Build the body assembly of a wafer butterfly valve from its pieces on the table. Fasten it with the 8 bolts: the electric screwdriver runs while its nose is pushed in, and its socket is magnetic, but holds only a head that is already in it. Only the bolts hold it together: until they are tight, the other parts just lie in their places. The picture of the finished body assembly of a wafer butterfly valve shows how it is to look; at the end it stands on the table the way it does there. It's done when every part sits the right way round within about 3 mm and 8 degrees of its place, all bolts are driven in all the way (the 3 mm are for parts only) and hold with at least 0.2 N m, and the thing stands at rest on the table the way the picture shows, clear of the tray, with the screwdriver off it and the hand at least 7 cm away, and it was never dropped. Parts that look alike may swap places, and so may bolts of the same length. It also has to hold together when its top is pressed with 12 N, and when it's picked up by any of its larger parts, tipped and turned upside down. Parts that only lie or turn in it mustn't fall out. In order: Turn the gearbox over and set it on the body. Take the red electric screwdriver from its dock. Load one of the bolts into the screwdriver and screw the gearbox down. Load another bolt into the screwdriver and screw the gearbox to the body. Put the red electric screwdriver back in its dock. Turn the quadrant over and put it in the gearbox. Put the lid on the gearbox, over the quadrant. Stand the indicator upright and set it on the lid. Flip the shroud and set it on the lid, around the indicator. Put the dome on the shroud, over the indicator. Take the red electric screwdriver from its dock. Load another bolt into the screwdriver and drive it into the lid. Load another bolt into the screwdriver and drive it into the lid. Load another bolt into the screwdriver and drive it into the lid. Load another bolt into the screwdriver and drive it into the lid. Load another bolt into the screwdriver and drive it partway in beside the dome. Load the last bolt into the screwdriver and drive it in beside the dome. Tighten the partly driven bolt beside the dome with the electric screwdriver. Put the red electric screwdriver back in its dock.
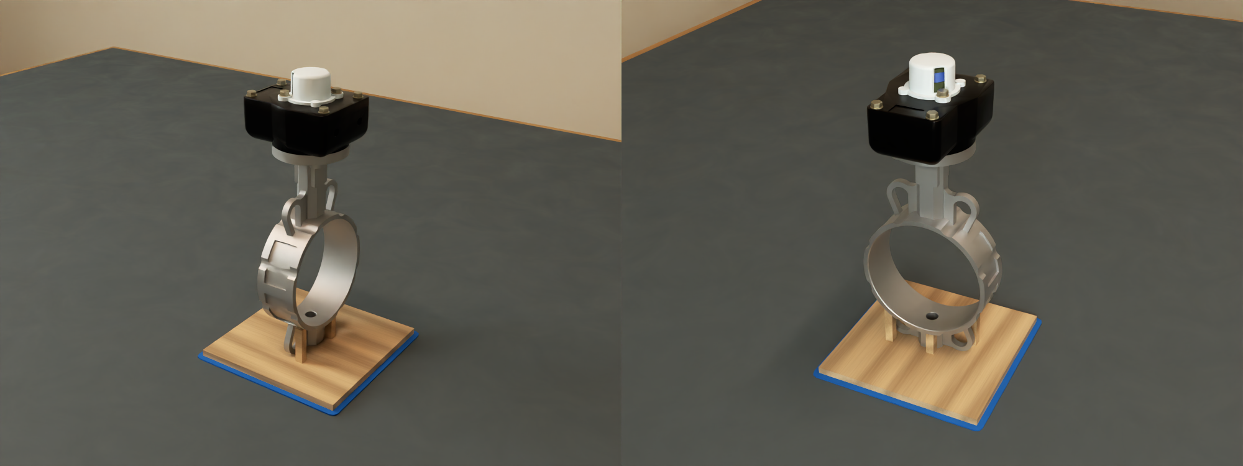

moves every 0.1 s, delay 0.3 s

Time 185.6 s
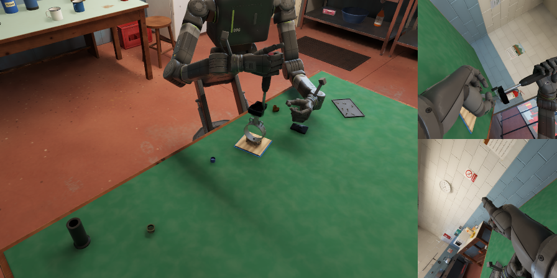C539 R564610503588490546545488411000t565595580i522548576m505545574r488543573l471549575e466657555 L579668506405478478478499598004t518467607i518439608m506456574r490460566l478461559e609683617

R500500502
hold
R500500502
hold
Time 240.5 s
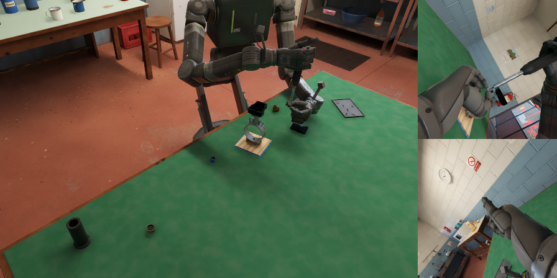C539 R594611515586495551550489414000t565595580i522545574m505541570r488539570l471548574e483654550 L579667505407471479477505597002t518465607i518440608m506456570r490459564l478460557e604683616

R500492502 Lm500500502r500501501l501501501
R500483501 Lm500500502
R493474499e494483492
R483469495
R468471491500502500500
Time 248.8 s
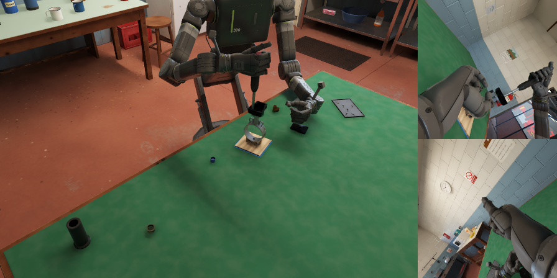C539 R553608501589491546544487411000t565595580i522544573m505540570r489539569l471547574e462656556 L579668505407471479477505597004t518467607i518439608m506456574r490460566l479461559e604683616

R501498502
R501499502
R501500502
R501500502
R501500502
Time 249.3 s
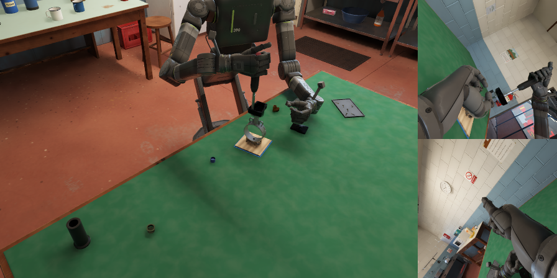C539 R553609500589491546544487411000t565595580i522544573m505540570r489539569l471547574e462656556 L579668505407471479477505597004t518467607i518439608m506456574r490460566l479461559e604683616

R501500502
hold
R500499502
hold
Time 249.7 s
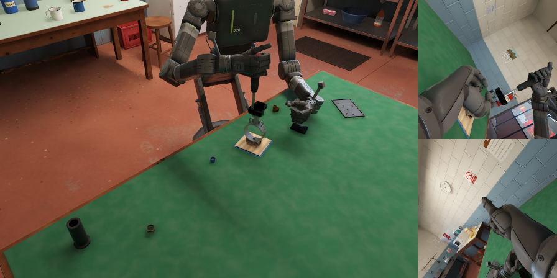C539 R553609500589491546544487411000t565595580i522544573m505540570r489539569l471547574e462657556 L579668505407471479477505597004t518467607i518439608m506456574r490460566l479461559e604683616

R501499501
R501499501
hold
R501500502r500501497
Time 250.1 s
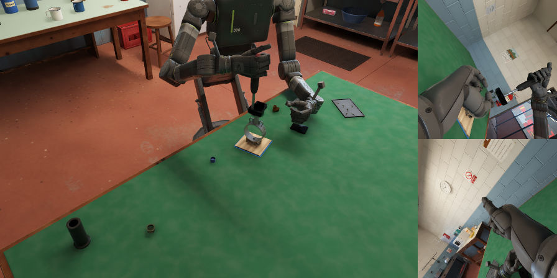C539 R553610500589491546544487411000t565595580i522544573m505540570r489539569l471547574e462657557 L579668505407471479477505597004t518467607i518439608m506456574r490460566l479461559e604683616

hold
hold
R501498501
hold
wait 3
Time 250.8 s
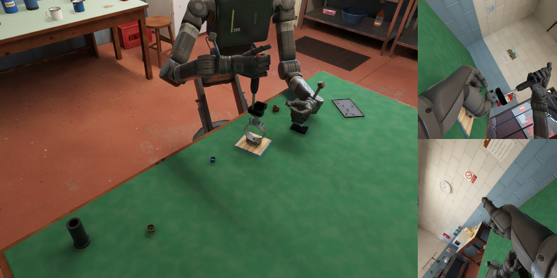C539 R553610500589491546544487411000t565595580i522544573m505540570r489539569l471547574e462657557 L579668506407471479477505597004t518467607i518439608m506456574r490460566l479461559e604683616

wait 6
R500499502
R500500502
R501502502
R501503502
R501504501
hold
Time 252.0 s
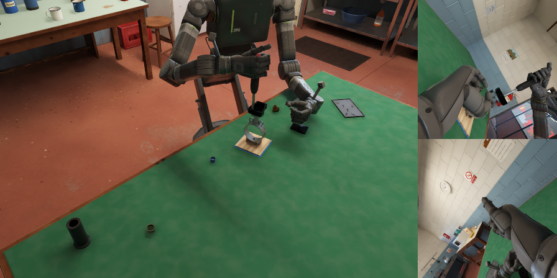C539 R553610500589491546544487411000t565595580i522544573m505540570r489539569l471547574e462657557 L579668506407471479477505597004t518467607i518439608m506456574r490460566l479461559e604683616

R501503500
R501503501
R501503501
hold
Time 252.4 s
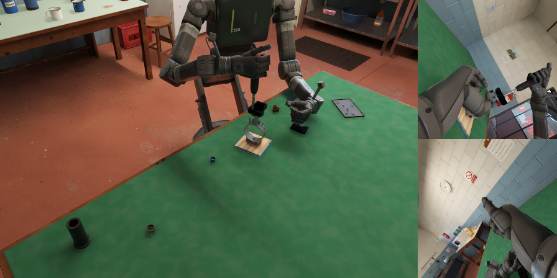C539 R553611501589492546544487411000t565595580i522544573m505540570r489539569l471547574e462658557 L579668506407471479477505597004t518467607i518439608m506456574r490460566l479461559e604683616

hold
hold
R501503501
hold
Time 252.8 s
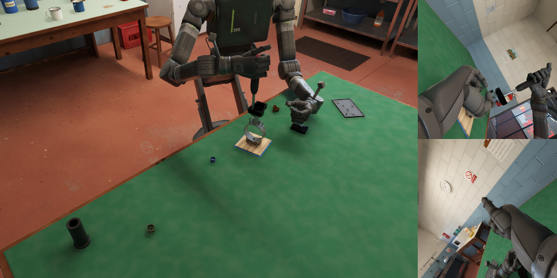C539 R553611501589492546544487411000t565595580i522544573m505540570r489539569l471547574e462658557 L579668506407471479477505597004t518467607i518439608m506456574r490460566l479461559e604683616

hold
R501504501
R502504501500500501500
hold
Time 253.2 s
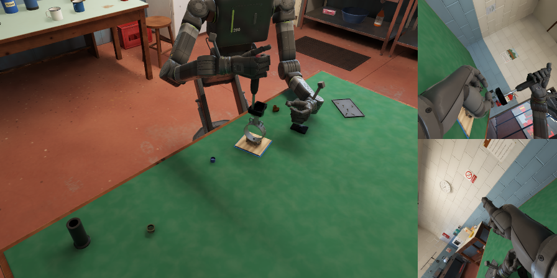C539 R553611501589492546544487411000t565595580i522544573m505540570r489539569l471547574e462658557 L579668506407471479477505597004t518467607i518439608m506456574r490460566l479461559e604683616

R503503501
R502503501500500501500
R503503502
R502503502500500501500
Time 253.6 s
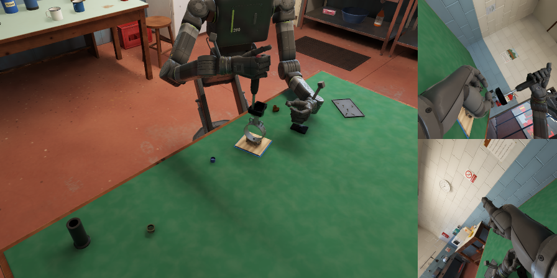C539 R554611501589493546545487411000t565595580i522544573m505540570r489539569l471547574e462658557 L579667506407471479477505597004t518467607i518439608m506456574r490460566l479461559e604683616

R503503501
R502503501500500501500
R503504501
R503504502500500501500
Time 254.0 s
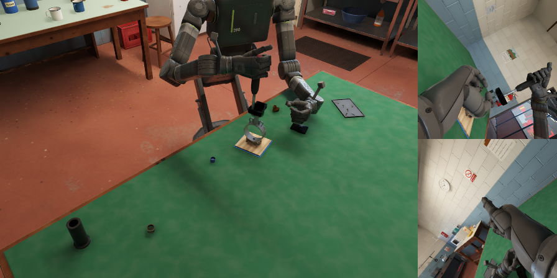C539 R554612501589494546545487412000t565595580i522544573m505540570r489539569l471547574e462657557 L579668506407471479477505597004t518467607i518439608m506456574r490460566l479461559e604683616

hold
R502503501500500501500
R502503501
R502503501
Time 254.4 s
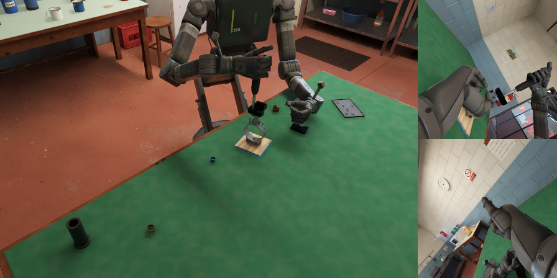C539 R555612502589495546545487412000t565595580i522544573m505540570r489539569l471547574e462657557 L579667506407471479477505597004t518467607i518439608m506456574r490460566l479461559e604683616

hold
R501503501
hold
hold
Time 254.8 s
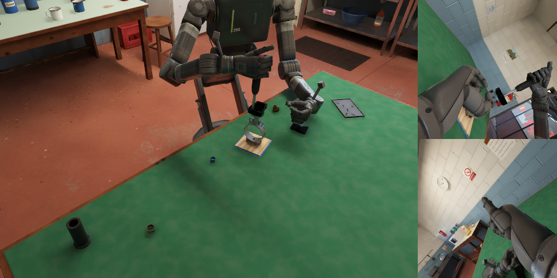C539 R556612502589496546545487412000t565595580i522544573m505540570r489539569l471547574e462657556 L579667506407471479477505597004t518467607i518439608m506456574r490460566l479461559e604683616

R501503501
hold
hold
R500503501
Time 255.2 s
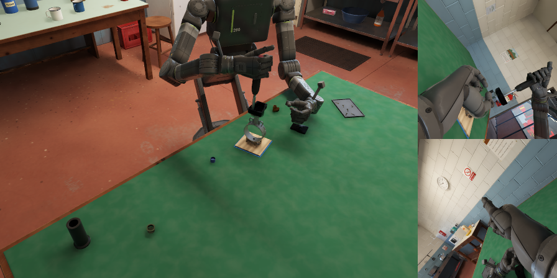C539 R556612502589497546545487412000t565595580i522544573m505540570r489539569l471547574e462657556 L579667506407471479477505597004t518467607i518439608m506456574r490460566l479461559e604683616

hold
hold
R501503501
hold
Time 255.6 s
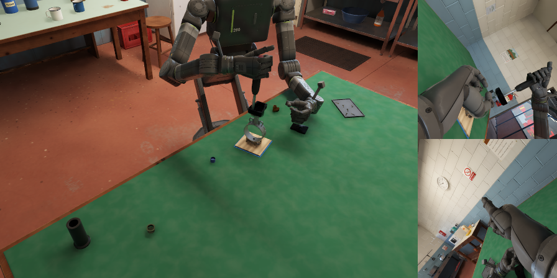C539 R556613502589497546545487412000t565595580i522544573m505540570r489539569l471547574e462657557 L579667506407471479477505597004t518467607i518439608m506456574r490460566l479461559e604683616

hold
hold
R501503501
hold
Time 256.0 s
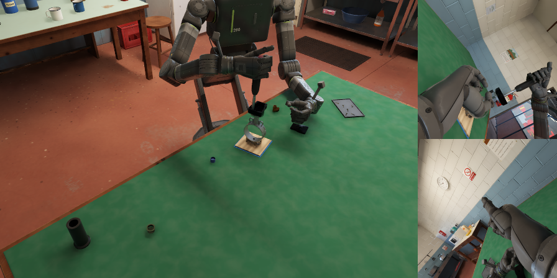C539 R556613502589497546545487412000t565595580i522544573m505540570r489539569l471547574e462657557 L579667506407471479477505597004t518467607i518439608m506456574r490460566l479461559e604683616

hold
hold
hold
Ri500500497m500501496r500501497
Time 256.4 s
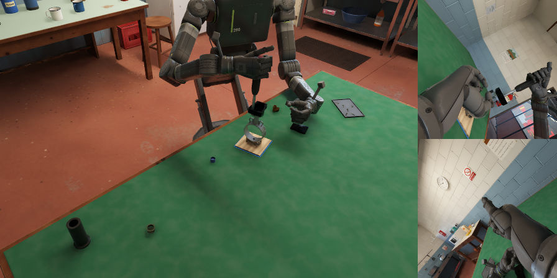C539 R556613502589497546545487412000t565595580i522544573m505540570r489539569l471547574e462657557 L579667506407471479477505597004t518467607i518439608m506456574r490460566l479461559e604683616

R501503500501500500500
R501503501l500499499
R501502501
R501500501
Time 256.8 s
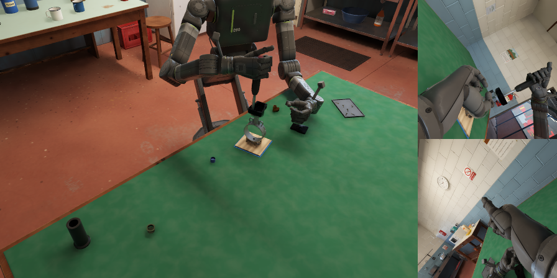C539 R556613502589497546545487412000t566595580i522544573m505540569r489538569l471547574e462657557 L579667506407471479477505597004t518467607i518439608m506456574r490460566l479461559e604683616

R501498501
R501498501
hold
R500502501
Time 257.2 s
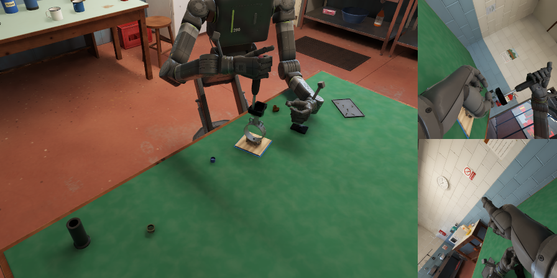C539 R556613502589497546545487412000t566595580i522544573m505539569r489538569l471547574e462657556 L579668506407471479477505597004t518467607i518439608m506456574r490460566l479461559e604683616

R501503502
R501504501
hold
R501503501
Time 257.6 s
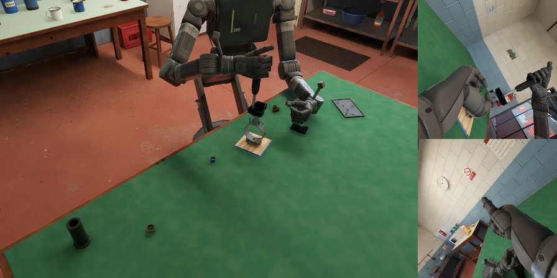C539 R556612502589497546545487412000t566595580i522544573m505539569r489538569l471547574e462657556 L579667506407471479477505597004t518467607i518439608m506456574r490460566l479461559e604683616

R501502501r499501497
R501500501i500500497m500502496r499501497l500500499
R501499501
R501498501
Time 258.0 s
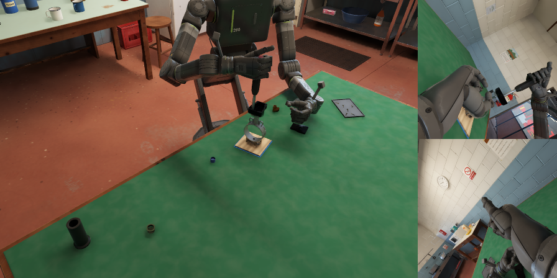C539 R556613502588497547546487412000t566595580i522543572m505539568r489538568l471546574e462657556 L579668506407471479477505597004t518467607i518439608m506456574r490460566l479461559e604683616

R500498501m500501496
hold
hold
hold
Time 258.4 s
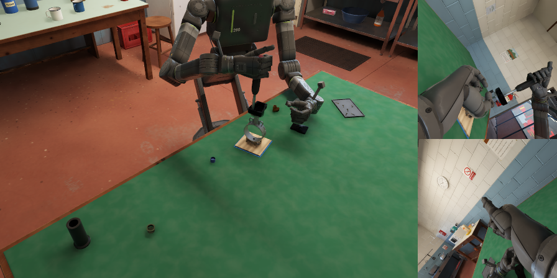C539 R556612502589497546545487412000t566595580i522543572m505539568r488537568l471546574e462657556 L579668506407471479477505597004t518467607i518439608m506456574r490460566l479461559e604683616

hold
R501499501
R501498501
R501496502
R501493502
R501489502
R501485502
R501485502
R501489502
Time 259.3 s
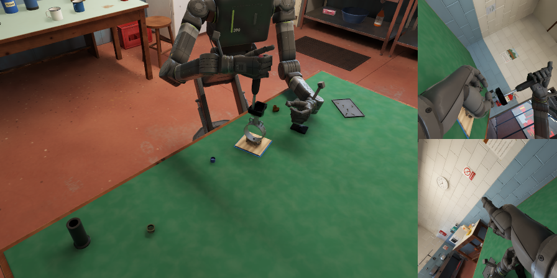C539 R556612502589496546545488412000t566595580i522543572m505539568r488537568l471546574e462656556 L579668505407471479477505597004t518467607i518439608m506456574r490460566l479461559e604683616

hold
hold
hold
hold
